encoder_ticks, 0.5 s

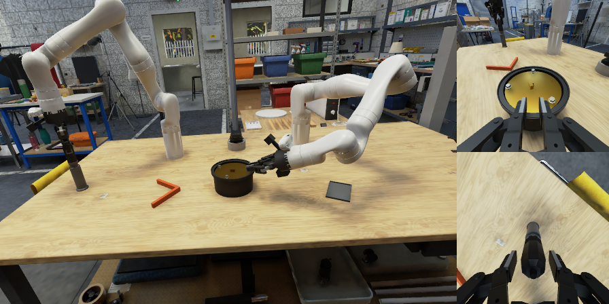R joints -34 26 24 97 -12 60 8, 340 -674 195, 0 0 -100, -81 -58 0, 52. L joints -25 76 -55 87 -11 60 117, 446 48 110, -45 -81 -38, -87 49 0, 20. Camera 1205 -26 501, -92 -2 -40, 1 100 -7
1662,2340,2326,3155,1913,2728,2138,52,1763,2914,1423,3042,1927,2726,3374,20

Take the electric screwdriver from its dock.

1656,2358,2319,3179,1901,2685,2148,52,1763,2914,1423,3042,1927,2727,3374,20
